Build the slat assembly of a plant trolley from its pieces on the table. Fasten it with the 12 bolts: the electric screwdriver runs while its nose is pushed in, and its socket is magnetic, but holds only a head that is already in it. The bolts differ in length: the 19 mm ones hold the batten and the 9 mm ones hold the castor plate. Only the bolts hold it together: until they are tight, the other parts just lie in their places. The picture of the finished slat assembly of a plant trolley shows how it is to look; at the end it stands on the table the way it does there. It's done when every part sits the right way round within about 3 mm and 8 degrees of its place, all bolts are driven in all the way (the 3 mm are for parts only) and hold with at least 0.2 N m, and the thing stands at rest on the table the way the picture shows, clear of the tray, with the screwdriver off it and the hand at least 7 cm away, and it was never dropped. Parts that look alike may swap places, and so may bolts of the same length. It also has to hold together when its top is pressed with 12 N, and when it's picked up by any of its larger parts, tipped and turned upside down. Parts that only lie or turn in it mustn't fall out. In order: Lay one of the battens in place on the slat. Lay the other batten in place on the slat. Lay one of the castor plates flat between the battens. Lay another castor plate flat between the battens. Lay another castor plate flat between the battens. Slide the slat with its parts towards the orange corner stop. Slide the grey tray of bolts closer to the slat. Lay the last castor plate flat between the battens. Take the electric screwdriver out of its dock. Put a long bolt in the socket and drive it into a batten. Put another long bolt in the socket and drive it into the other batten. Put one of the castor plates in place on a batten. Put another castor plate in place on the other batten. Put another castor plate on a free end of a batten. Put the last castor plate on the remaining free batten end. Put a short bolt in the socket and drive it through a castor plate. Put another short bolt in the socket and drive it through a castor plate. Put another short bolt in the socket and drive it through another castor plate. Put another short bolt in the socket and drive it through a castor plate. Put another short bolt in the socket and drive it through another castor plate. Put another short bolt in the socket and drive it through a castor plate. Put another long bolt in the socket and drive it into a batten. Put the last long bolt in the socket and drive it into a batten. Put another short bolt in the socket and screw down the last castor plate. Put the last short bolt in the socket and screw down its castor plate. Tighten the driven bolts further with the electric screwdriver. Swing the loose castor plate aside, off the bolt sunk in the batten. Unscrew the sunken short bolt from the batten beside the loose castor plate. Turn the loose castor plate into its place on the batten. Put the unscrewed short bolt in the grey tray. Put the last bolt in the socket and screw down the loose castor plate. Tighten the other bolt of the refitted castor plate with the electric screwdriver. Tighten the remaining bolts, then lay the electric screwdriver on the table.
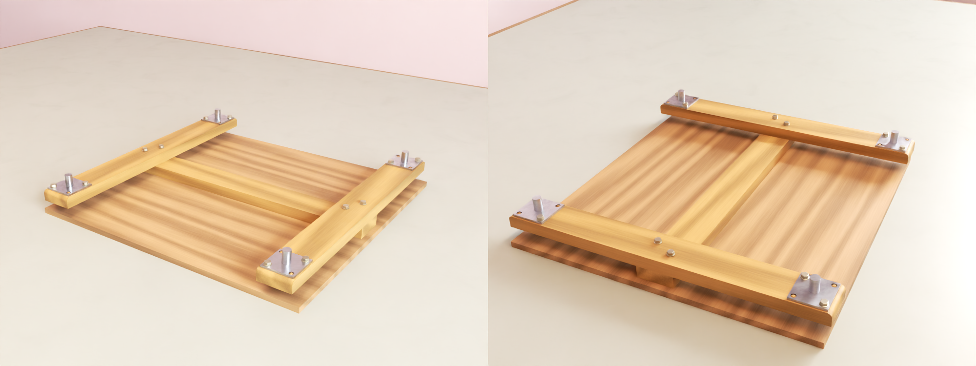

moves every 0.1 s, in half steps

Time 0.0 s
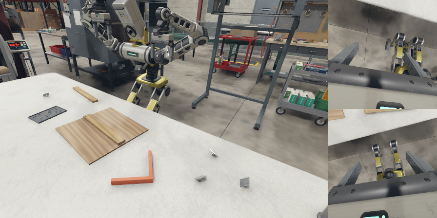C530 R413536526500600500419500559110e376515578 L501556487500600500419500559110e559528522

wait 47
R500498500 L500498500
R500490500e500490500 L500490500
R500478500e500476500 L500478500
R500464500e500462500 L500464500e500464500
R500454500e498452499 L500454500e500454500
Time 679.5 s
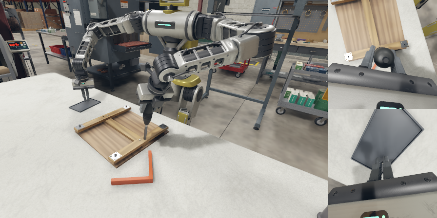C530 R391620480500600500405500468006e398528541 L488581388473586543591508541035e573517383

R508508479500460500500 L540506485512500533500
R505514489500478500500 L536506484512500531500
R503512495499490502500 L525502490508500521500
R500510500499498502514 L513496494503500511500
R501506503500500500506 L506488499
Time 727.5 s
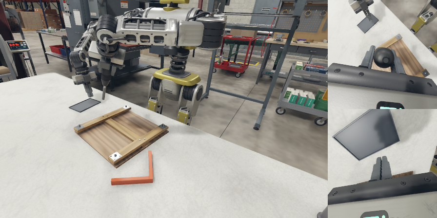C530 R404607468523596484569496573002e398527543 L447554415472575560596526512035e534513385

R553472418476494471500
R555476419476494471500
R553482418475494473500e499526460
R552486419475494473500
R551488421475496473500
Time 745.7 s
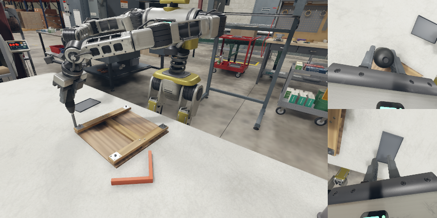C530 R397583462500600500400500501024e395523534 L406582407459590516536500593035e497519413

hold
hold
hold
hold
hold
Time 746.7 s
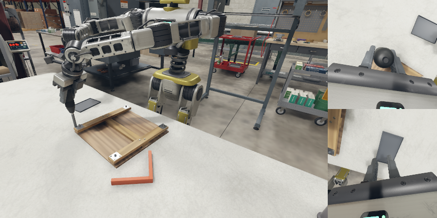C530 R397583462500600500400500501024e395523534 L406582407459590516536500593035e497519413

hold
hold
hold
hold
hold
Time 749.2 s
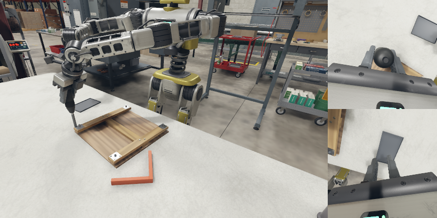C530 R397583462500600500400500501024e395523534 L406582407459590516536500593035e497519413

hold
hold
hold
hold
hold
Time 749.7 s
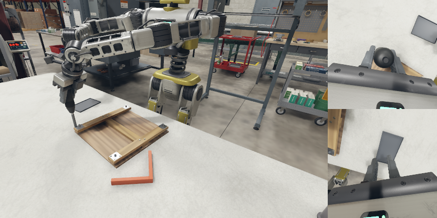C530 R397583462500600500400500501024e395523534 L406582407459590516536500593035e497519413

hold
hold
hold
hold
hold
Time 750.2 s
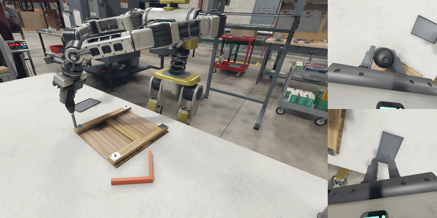C530 R397583462500600500400500501024e395523534 L406582407459590516536500593035e497519413

hold
hold
hold
hold
hold
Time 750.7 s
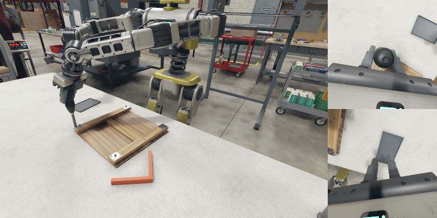C530 R397583462500600500400500501024e395523534 L406582407459590516536500593035e497519413

hold
hold
hold
hold
hold
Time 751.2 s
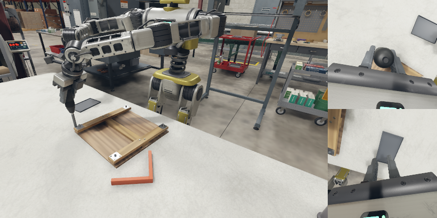C530 R397583462500600500400500501024e395523534 L406582407459590516536500593035e497519413

hold
hold
hold
L499506502e498496503
L499498502
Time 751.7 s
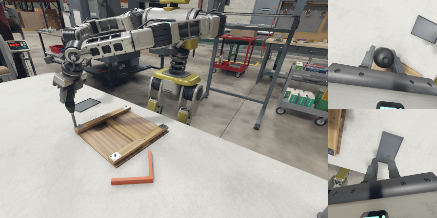C530 R397582462500600500400500501024e395523534 L406582407459590516536500593035e497518413

L504496498501500506500
L516498493505500515500
L529498487510500525500
L537500485512500533500e585508419
Re500504500 L540504485514500534500
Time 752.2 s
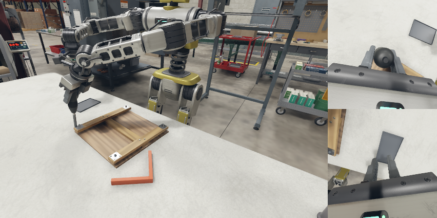C530 R397583462500600500400500501024e395522534 L411581405446581521536500593035e510518399

L539506486513500536500
L532506489510500530500
L520502494506500518500e541520483
L509494496502500508500
L503486499501500503500
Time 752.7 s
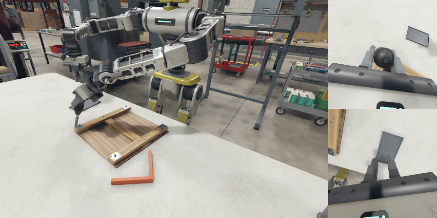C530 R396583462500600500400500501024e395523534 L418582402430566527536500593035e526525391

L501472498
L503462499
L513458501500504500500
L529462506497512498500
L550472510494520494500
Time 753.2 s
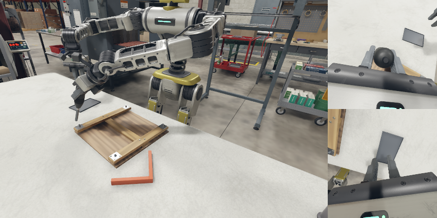C530 R396583462500600500400500501024e395523534 L421573402431567529539501592035e529520388

L572484516493526493500e548478480
L588492517491532492500
L600500517489536491500
L603502516489536491500
L601502515489536491500e560488487
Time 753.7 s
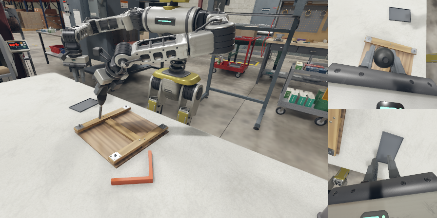C530 R396583462500600500400500501024e395523534 L444572406446575539563505577035e544516383

L598502516489538491500
L598502516490538489500
L598500513489536491500e551484497
Re500494500 L599502512489536491500
L599502514490536489500
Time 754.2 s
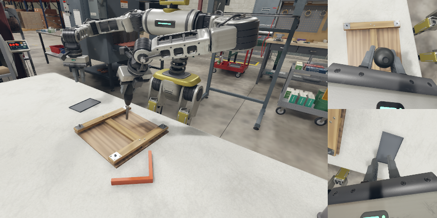C530 R397583462500600500400500501024e395524534 L470572410467583546585505552035e558512382

L599498514489538491500
L600502517489536491500
L597502515490534489500
L584508512492530490500
L565512509493524493500
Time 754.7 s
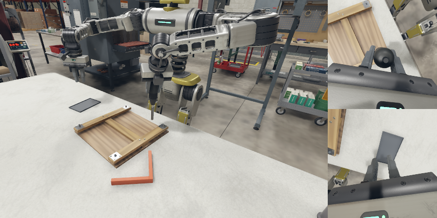C530 R396583462500600500400500501024e395523534 L494573413488589544597502523035e571509383

L542514505496516495500
L521514501
L507510500
hold
hold
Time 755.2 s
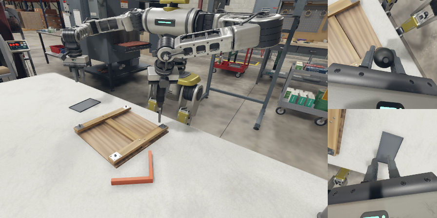C530 R396583462500600500400500501024e395523534 L500576414493590543599500516035e574510383

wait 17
L500502500
L500512500500502500500
L499518497
L499516497
L500512500
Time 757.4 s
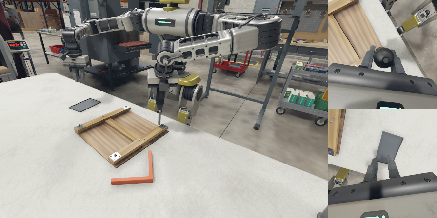C530 R396583462500600500400500501024e395523534 L500579413493590543599500515035e573511383

L500508500
L499504502
L498502503
L499502502
L500504496
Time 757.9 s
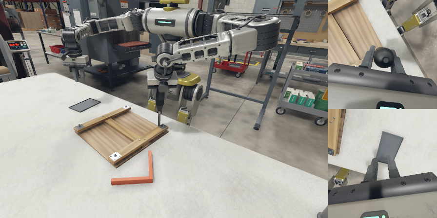C530 R396583462500600500400500501024e395523534 L500580414493590543599500515035e573512383

L501504494
L504502498
L503502499e500492500
L500502500
L498504499498500499500
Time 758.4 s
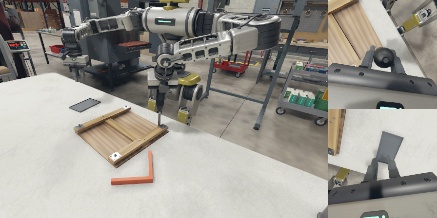C530 R396583462500600500400500501024e395522534 L500580413493590543599500515035e573511383

L501504498
L502502497
L502504497
L501508498
L500512500
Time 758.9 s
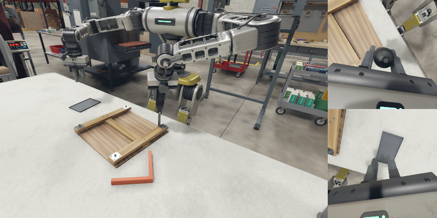C530 R396583462500600500400500501024e395523534 L500581413493590543599500515035e573511383

L500514500
L501516498
L501516498
hold
hold
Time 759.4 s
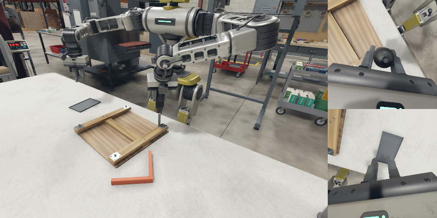C530 R396583462500600500400500501024e395522534 L500582413494590543599499516035e572512383

hold
hold
hold
hold
hold
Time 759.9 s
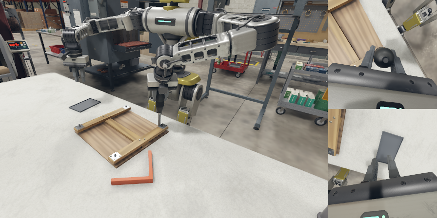C530 R397583462500600500400500501024e395523534 L500582413494590543599499515035e572512383

hold
hold
hold
hold
hold
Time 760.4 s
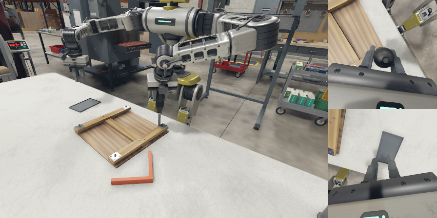C530 R397583462500600500400500501024e395522534 L500582413494590543599499515035e572512383

hold
hold
hold
hold
hold
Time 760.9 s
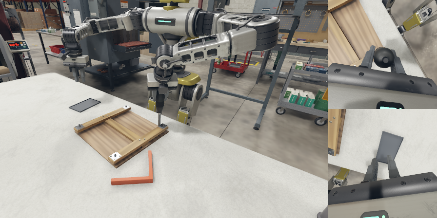C530 R397583462500600500400500501024e395522534 L500582413494590543599499515035e572512383

hold
L500508500
L501500498
L505494496503500507500
L515494491508500514500
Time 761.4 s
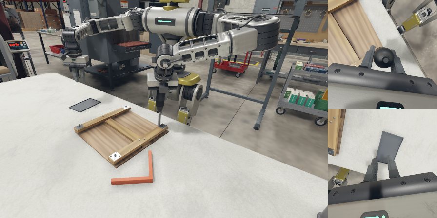C530 R396583462500600500400500501024e395523534 L500581413494590543599500515035e573512383

L524498484513500520500
L531502479519500526500
L534504476522500530500
L536506475522500530500
L530506478518500525500
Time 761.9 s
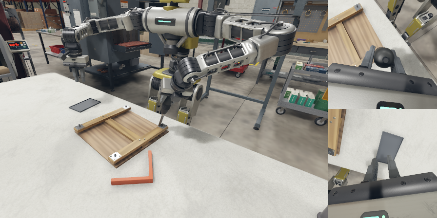C530 R397583462500600500400500501024e395522534 L508582407472576558596522517035e590516390

L518502485509500515500
L507496493503500507500
L502490497
L503480499
L502468501
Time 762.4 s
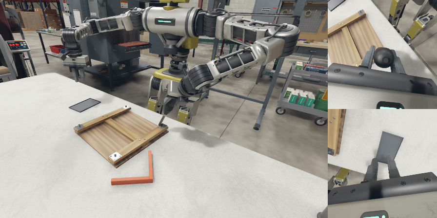C530 R396583462500600500400500501024e395522534 L511580405467571562594528519035e594517392

L500464504499500497500
L496466507497500493500
R500500500 L495474511493500489500
L493486515489500484500
L492498521485500479500e474484484
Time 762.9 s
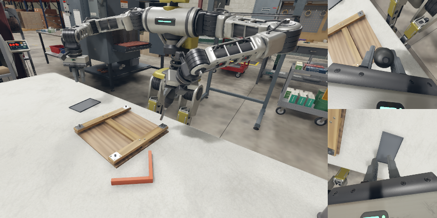C530 R396583462500600500400500501024e395522534 L510573407473577558596521518035e594514391

L492506524482500475500
L492508524482500475500
L494508522483500478500
L495506516487500483500
L496504510491500488500
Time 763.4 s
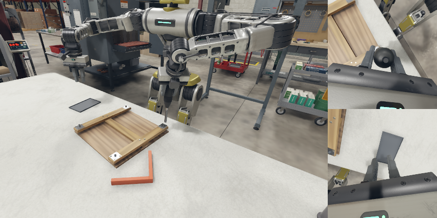C530 R396583462500600500400500501024e395523534 L508575413490589545599503516035e584511387

L499502506495500492500
hold
hold
hold
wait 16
L500500500
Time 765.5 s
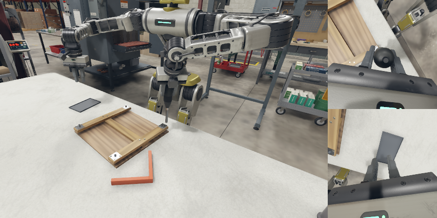C530 R396583462500600500400500501024e395523534 L508576414493590543599500516035e582510386

L500508500
L499514502
L499516502
L497514501
L500510500
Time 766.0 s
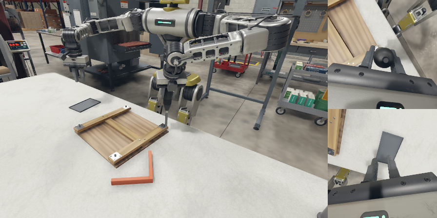C530 R396583462500600500400500501024e395523534 L508580414493590543599500516035e581512386

L500506500
L501504503
hold
L501504498
L500504496
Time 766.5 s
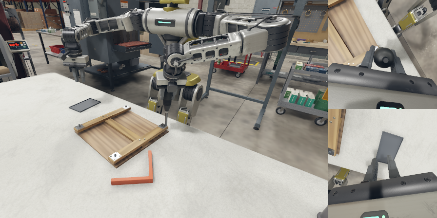C530 R396583462500600500400500501024e395523534 L508580414493590543599500516035e581512386

L504502498
L504502500
L502504501
L498504499
L501504498
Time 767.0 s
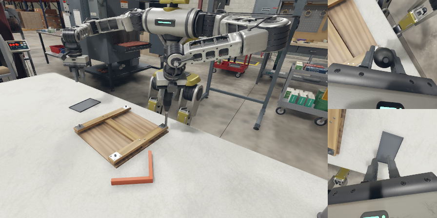C530 R396583462500600500400500501024e395523534 L508580414493590543599500516035e581512386

L504504498
hold
L502504501
L502510501
L502514501
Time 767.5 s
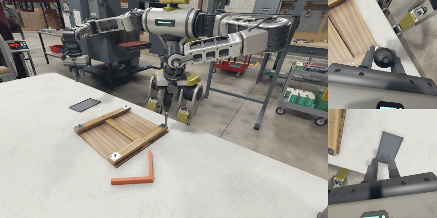C530 R396583462500600500400500501024e395523534 L508581414492590543599501516035e582513386

L503516499
L503516499
hold
hold
hold
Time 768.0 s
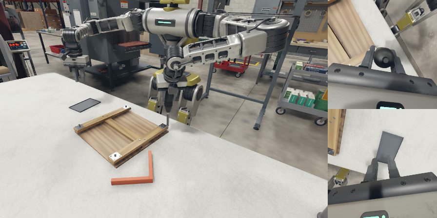C530 R397583462500600500400500501024e395523534 L509582415495589545599497516035e581513385

hold
L494506494
hold
hold
hold
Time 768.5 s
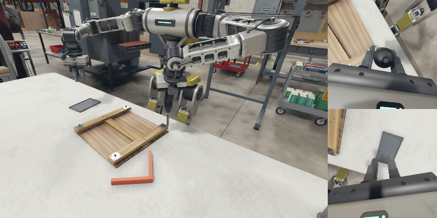C530 R397583462500600500400500501024e395523534 L509582415496589545599497516035e580513385

hold
hold
hold
hold
hold
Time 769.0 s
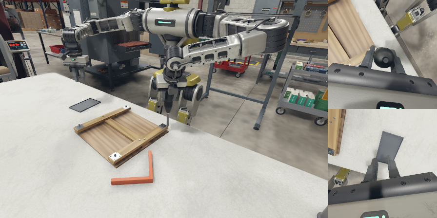C530 R397583462500600500400500501024e395523534 L509582415496589545599497516035e580513385

hold
hold
hold
hold
hold
